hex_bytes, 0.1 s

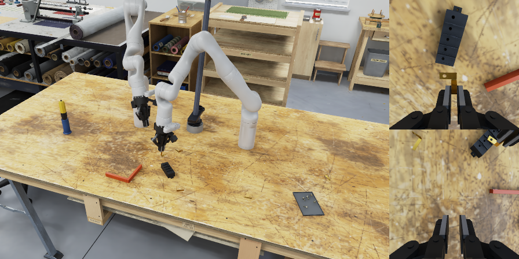R -229 890 1505, 18 95 -25, -32 -19 -93, 13. L -134 946 1360, -9 100 3, -74 -5 -67, 7. Camera 1078, 2 53 85, 100 -3 0

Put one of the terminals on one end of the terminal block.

80678A7D985077063CD908037F384E82283A8E1FF3
